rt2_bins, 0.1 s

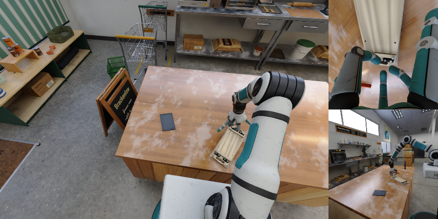R 591 -201 70, -12 -24 -96, 99 3 -13, 28, tips 0 -22 133, 113 -37 129, 13 18 133, -13 18 133, -113 -36 129. Base. Camera 18 197 900, 61 9 -78, 15 -99 0

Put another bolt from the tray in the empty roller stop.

0 127 127 129 132 120 96 211 128 128 128 128 128 128 128 128 128 128 128 128 128 128 128 128 128 128
